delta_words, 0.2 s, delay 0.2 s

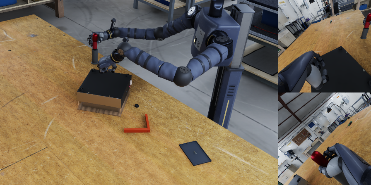R -224 992 2084, -11 8 -99, -99 -9 10, 26, tips 15 24 124, 22 67 124, 4 64 125, -13 64 122, -28 64 109. L -109 953 1632, 6 96 27, 98 0 -20, 2, tips 17 -35 106, 18 -60 108, 6 -43 74, -10 -40 66, -21 -39 60. Base. Camera 1152, 4 55 84, 100 -6 0

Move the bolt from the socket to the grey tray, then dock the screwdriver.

R right 0 open 34t500481500i500522501m500522500r500523500l500525500 L right 0t500500500i500500501m500499500l500500500 B500500500
